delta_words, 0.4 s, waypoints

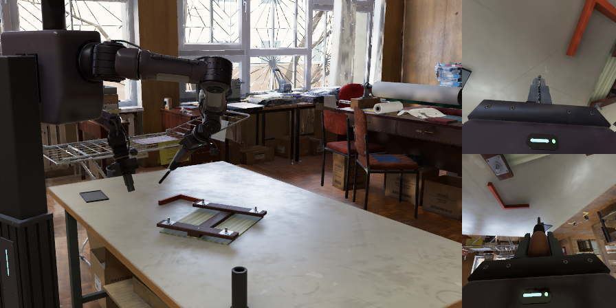R -189 418 1883, -57 71 40, -57 0 -82, 34. L -416 581 2028, 26 95 -18, 83 -32 -47, 2. Base. Camera 651, 0 21 98, 100 0 0

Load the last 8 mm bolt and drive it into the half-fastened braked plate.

R up 1 tipaway 0 close 33 L right 44 up 9 near 24 tipaway 10 cw 39 tipright 13 close 2 B500500500
